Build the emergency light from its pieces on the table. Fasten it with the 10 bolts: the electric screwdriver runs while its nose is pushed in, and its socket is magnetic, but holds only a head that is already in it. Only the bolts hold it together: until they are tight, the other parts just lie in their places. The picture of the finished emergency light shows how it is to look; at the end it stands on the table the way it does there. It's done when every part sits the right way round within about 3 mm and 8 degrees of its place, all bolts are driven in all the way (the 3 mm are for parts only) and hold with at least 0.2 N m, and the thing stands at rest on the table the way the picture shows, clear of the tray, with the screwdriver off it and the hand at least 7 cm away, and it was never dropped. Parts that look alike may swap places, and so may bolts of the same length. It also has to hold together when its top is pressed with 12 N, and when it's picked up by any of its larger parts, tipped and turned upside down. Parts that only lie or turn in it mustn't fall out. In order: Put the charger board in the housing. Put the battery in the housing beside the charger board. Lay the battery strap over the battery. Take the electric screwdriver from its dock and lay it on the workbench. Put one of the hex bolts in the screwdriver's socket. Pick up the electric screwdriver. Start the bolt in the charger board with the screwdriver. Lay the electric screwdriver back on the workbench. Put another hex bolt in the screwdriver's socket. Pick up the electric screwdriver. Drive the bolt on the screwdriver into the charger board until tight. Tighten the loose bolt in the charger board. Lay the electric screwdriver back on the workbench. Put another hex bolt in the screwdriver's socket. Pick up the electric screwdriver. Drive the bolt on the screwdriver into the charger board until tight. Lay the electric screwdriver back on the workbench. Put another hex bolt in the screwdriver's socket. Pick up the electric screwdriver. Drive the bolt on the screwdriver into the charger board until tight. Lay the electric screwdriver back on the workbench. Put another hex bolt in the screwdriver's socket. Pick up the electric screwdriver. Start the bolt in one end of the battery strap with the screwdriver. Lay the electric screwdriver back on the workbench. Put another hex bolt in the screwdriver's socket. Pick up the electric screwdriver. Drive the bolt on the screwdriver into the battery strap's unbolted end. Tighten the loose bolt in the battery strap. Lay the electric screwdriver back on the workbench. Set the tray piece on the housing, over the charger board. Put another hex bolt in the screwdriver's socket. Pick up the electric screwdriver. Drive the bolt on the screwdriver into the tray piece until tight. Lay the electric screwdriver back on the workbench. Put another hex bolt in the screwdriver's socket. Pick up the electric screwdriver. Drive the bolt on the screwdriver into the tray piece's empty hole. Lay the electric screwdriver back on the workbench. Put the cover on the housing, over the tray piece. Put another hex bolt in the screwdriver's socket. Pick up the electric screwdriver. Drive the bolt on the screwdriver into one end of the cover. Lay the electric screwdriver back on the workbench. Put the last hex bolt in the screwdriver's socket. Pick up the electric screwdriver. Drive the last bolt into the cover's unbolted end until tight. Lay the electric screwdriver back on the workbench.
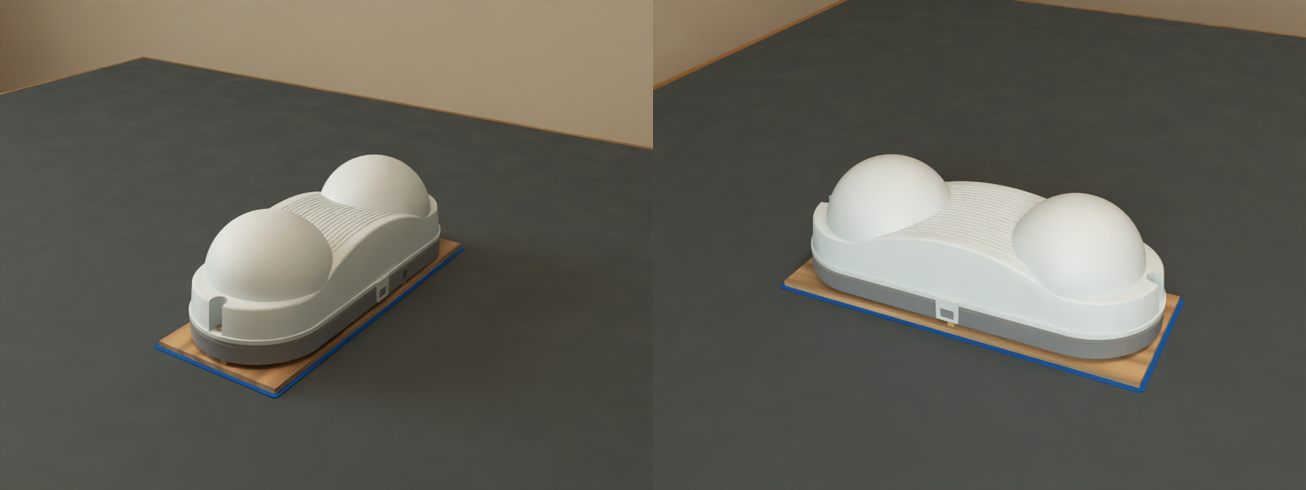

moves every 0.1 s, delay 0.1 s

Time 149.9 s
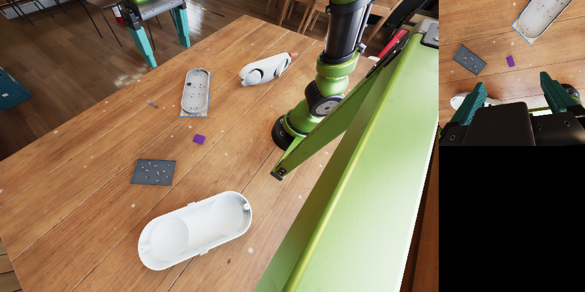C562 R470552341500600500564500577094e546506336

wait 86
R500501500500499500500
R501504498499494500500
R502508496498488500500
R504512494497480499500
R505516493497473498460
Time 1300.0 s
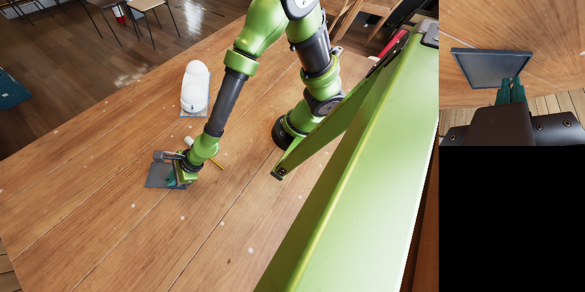C562 R457625283439577480531500405006e525520327

R503504505
R501506503
R500507501
R501506500
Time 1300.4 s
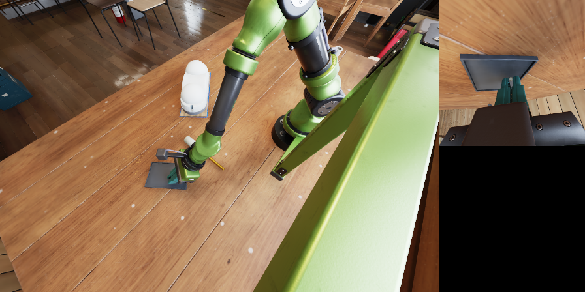C562 R458627285439577481530500405006e525520329

R500504500
R500502500
R500501500
hold
hold
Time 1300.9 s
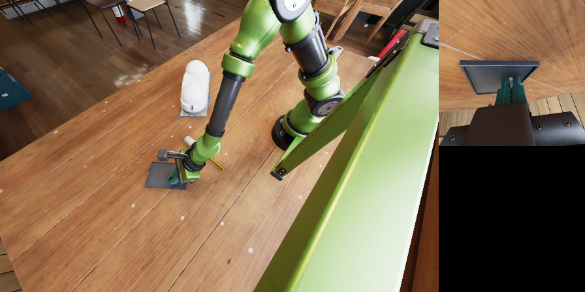C562 R458629285439577481530500405006e523521330

hold
R500500500500500500505
hold
hold
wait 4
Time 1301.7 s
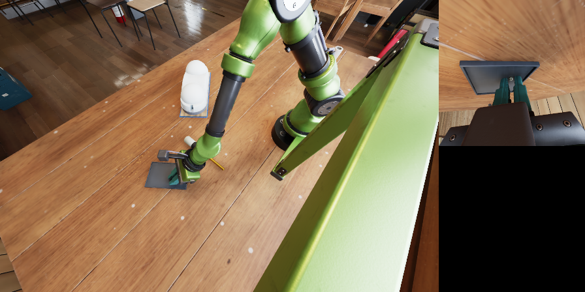C562 R458629285439577481530500405011e523521330

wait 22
R501498500
R503496501500501500500
R505493501499502499500
R506490502498503499500
R505486502495509498500
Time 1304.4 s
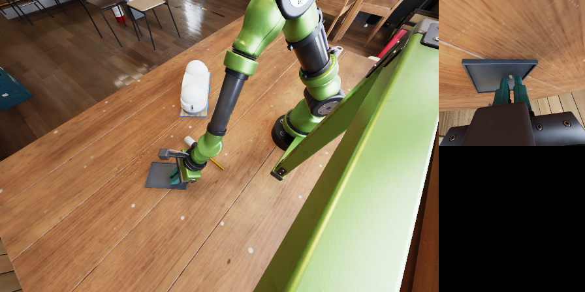C562 R459627285439577481529499404011e525520329

R502483502491515497503
R501484501487521495500
R501486501485525494500
R500487500483527494500
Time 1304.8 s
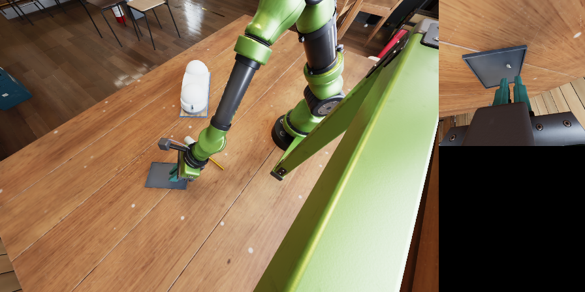C562 R461620286439577484507485401011e531515329

R499488501483528495495
R499489501483528495500
R498491500483529494500
R498493500483529494500
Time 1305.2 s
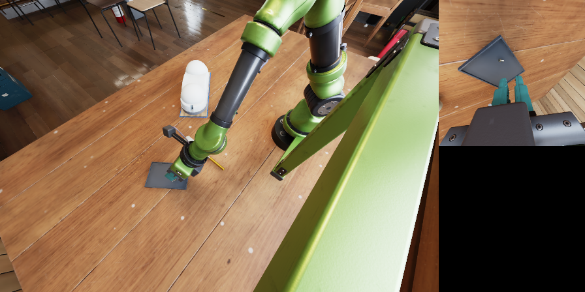C562 R461615286440579490464462415009e534513330

R500494501482528494500
R500495500482528495500
R499497500483528495500
R499498500483528494500
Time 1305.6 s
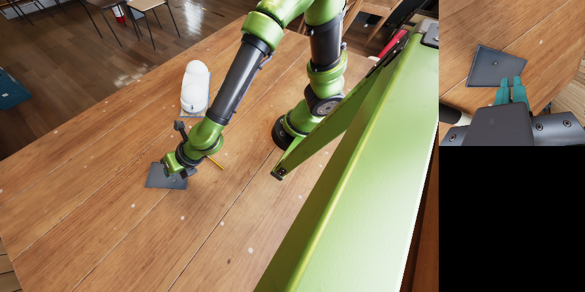C562 R460612286443582494430448452009e534513331

R499498500483529494500
R500500500483529494500
R500501499484528495500
R500503499484528494500
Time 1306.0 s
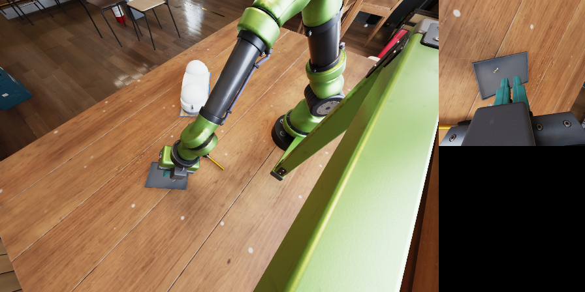C562 R460611286449586496414449502009e533514331

R500504499483529494500
R499504500483529494500
R499505499484528494500
R500507499484529493500
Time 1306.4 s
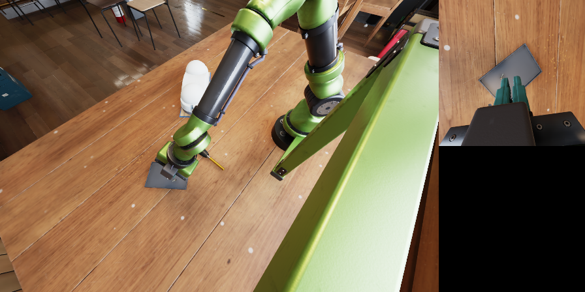C562 R460613286454589495422463551009e531515331

R501509499484529493500e492506505
R500510500485527493500
R500511499486524494500
R500510499489519495500
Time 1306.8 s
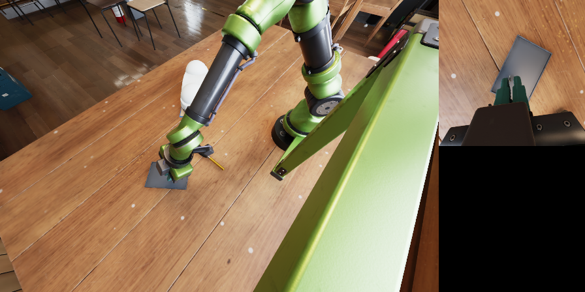C562 R460617285461592492450487586009e528517333

R500508499493513496500
R499504500496507498500
hold
hold
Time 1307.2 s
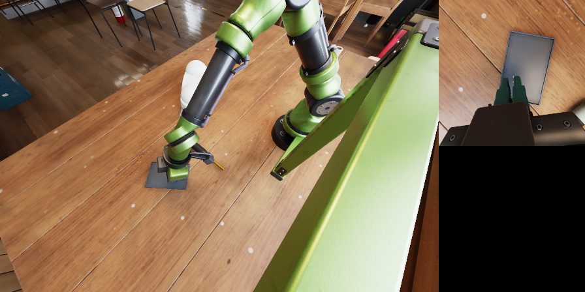C562 R459620285464593488470500595009e526519333

hold
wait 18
R500501500500501500504
R498505500500500500500
R497510499
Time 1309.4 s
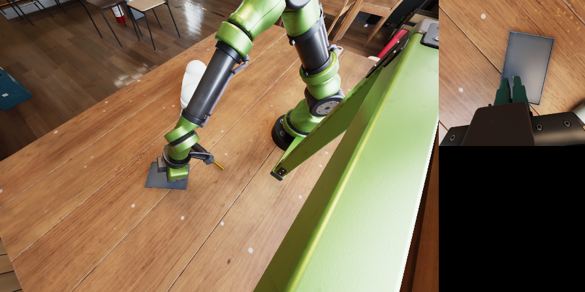C562 R459620285464593488470500596009e526519333

R495514498500499500500
R493517498500498500500
R493517499
R495514499500499500500
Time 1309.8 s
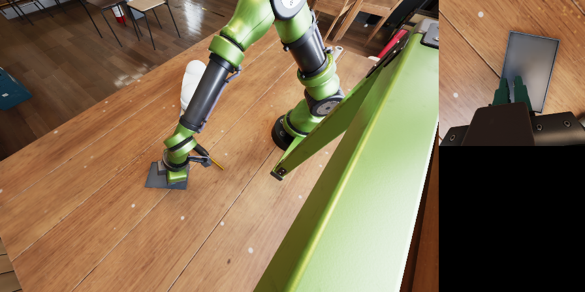C562 R457626285465593488469500595013e522523332

R497509499
R498504499
hold
hold
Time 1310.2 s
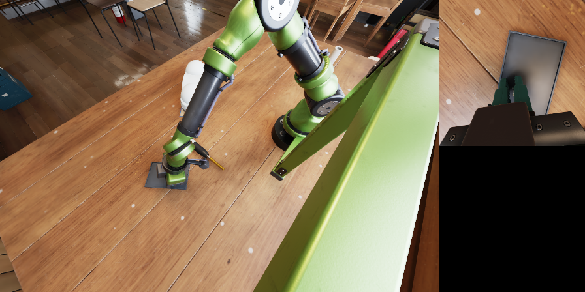C562 R456630284465593488468500595013e519525331

R500502500500500501496
hold
hold
R500502500
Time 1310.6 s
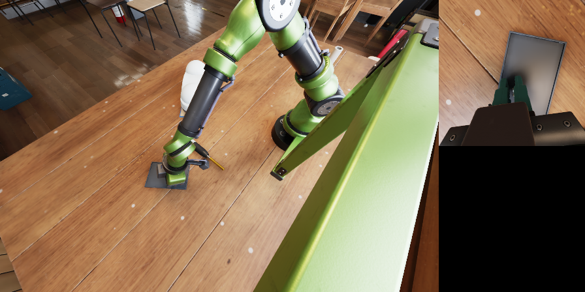C562 R456630284464593488468500595012e519525330

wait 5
R500502501500500500503
R500502501500500500503
R500502501500500499503
R500502501500500499497
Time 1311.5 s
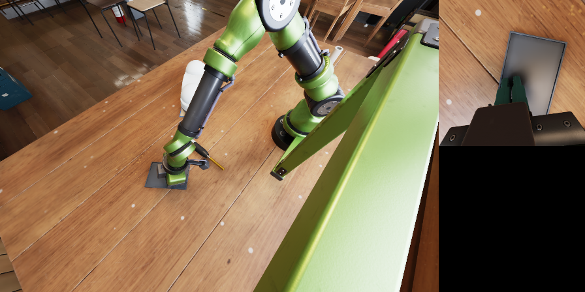C562 R456630284464592487468500595010e519525330

R500502501500500500500
hold
hold
hold
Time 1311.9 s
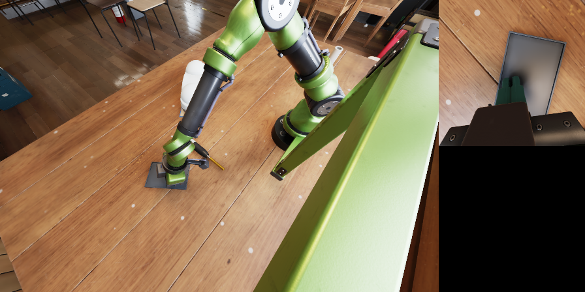C562 R456630284464593488468500595004e519525330

R501502499500500500497
hold
hold
hold
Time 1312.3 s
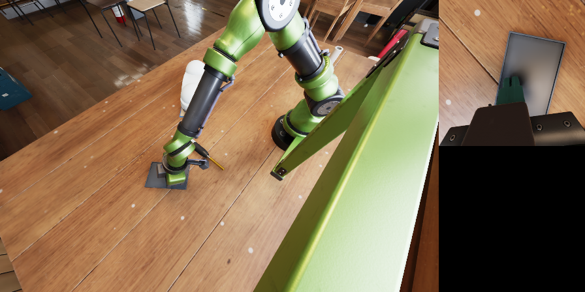C562 R456630284464593488468500595002e519525330

hold
R500502500500500500504
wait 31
R500500500500500499490
R500498500
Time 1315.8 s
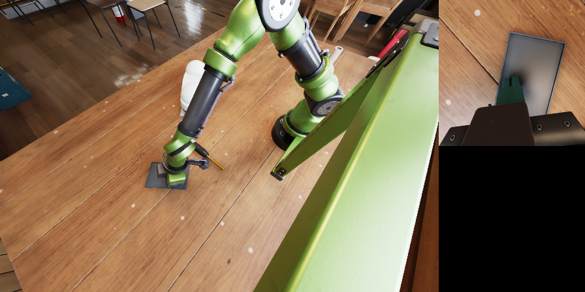C562 R456630284464593488468500595002e519525330

R500493500500499500500
R502487500500497501500
R505484500501494500500
R510482501502489499500
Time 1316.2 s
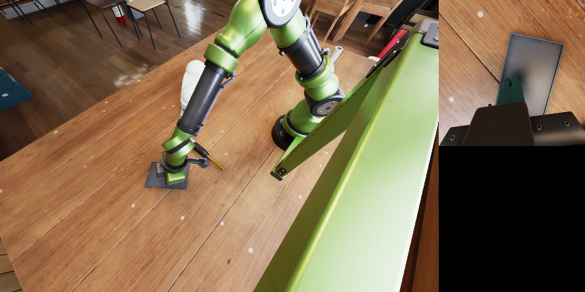C562 R456627284465593487466500594002e521524332

R517482501503482499500
R523483501504475499500
R527487502505471499500
R529490503505469499500
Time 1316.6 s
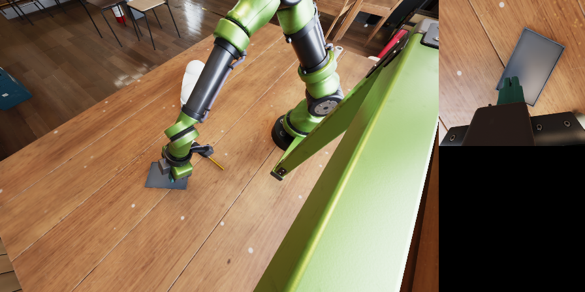C562 R463619284470594483442496581002e525520339

R530493503505468499500
R529495503506468499500
R529498502506468498500e502503519
R530500503506467498500
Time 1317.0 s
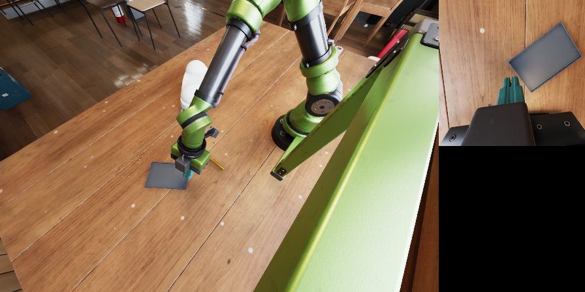C562 R476616286480596478411492545002e530517348

R530502503506467499500
R529505503505468499500
R528507503505468499500
R528510504506468499500
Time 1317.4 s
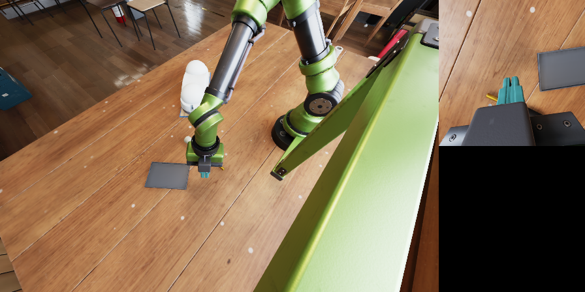C562 R490617287493598480400492496002e530519354

R529512504506468498500
R529514503505469498500
R526515503505472499500
R522516504504476499500e491507497
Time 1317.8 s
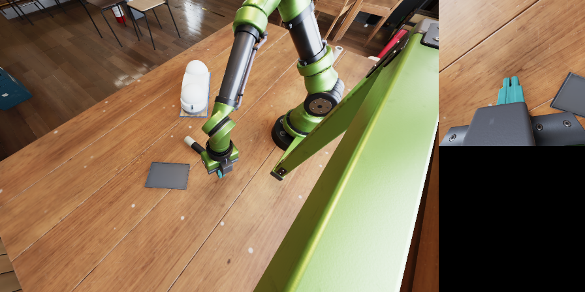C562 R502622288503599487414496448002e528521355

R516514503503482499500
R510510502502488500500
R506506501501494500500
R502502500500498500500
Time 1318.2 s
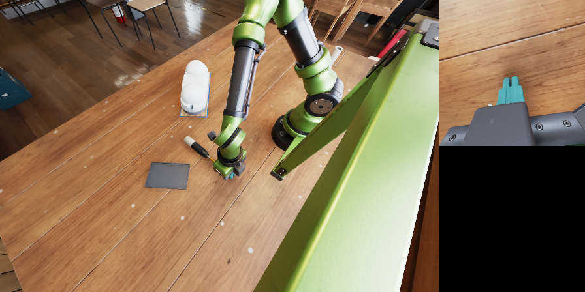C562 R510628290507600494433500426002e524523353

hold
R500500500
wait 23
R499500501
R497501501
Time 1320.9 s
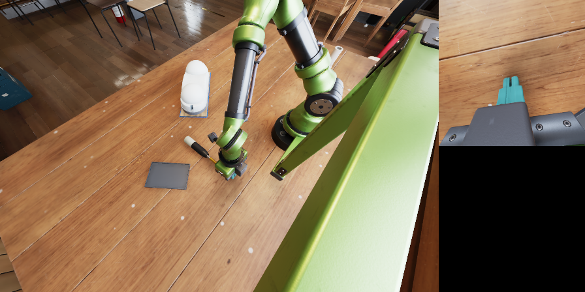C562 R511628290507600494434500425002e524523353

R495502502
R494501503
R495500503499500499500
R496500502499500498500
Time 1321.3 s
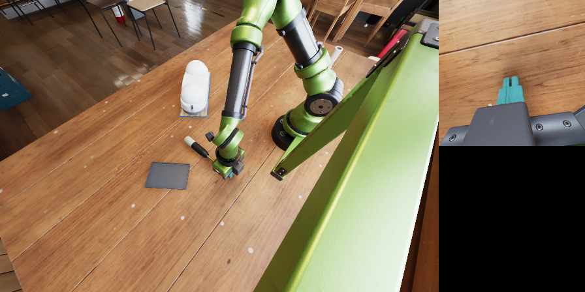C562 R508629291507600493434500425002e524524353

R498500501498500497500
R498500502496500495500
R498500501494500494500
R498500501494500493500
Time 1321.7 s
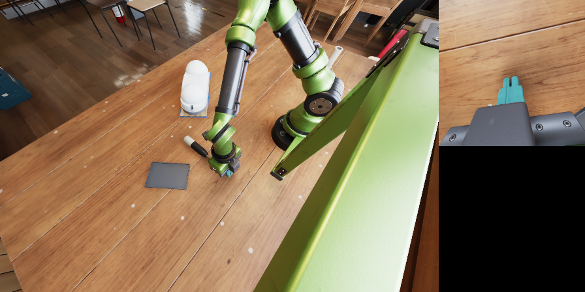C562 R507629292514598488434500425002e523527357

R498500500495500494500
R497500500496500496500
R496500499498500497500
R495500498499500498500
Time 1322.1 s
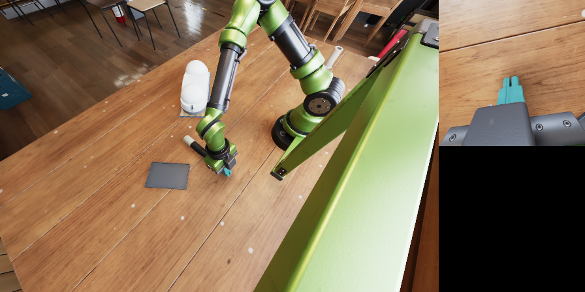C562 R507629291522596481434500425002e521532363

R495500498499500499500
R496500499
R498500500499500500500
R500500502
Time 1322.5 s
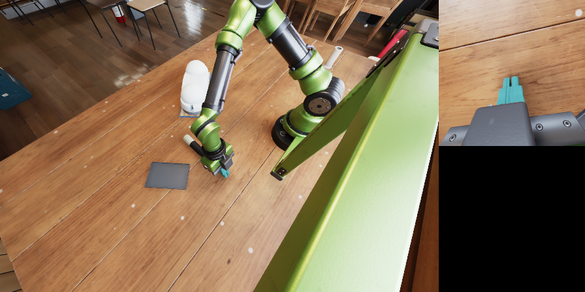C562 R505629291524595480434500425002e519534363

R501500504500500500500
R501501505
R502501505500500499500
R502500505
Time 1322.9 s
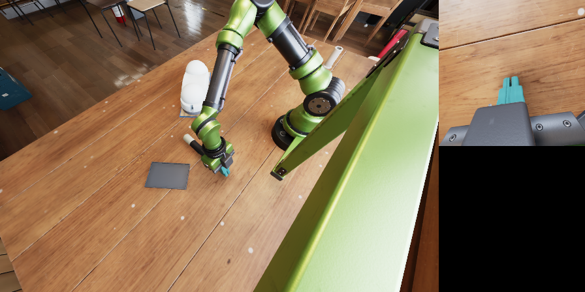C562 R505629292524595479434500425002e520534364

R502500505
R501500505499500499500
R501500504498500498500
R499499502497500497500
